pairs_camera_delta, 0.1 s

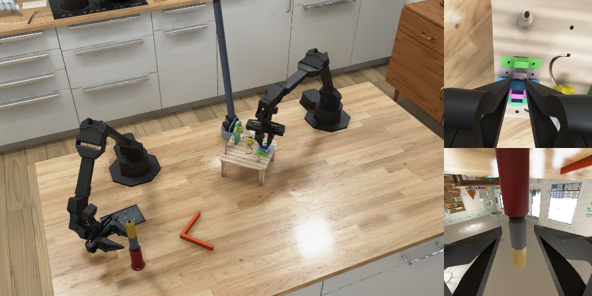R -319 305 1548, 90 19 -40, 43 -57 70, 44. L 172 -8 1902, 2 78 63, -94 -19 28, 17. Camera 1310, -1 -78 -63

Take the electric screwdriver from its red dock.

R: position x=+0 y=+0 z=+0 rotation rx=+0.1 ry=+0.0 rz=+0.0 | L: position x=+0 y=+0 z=+0 grip=-4
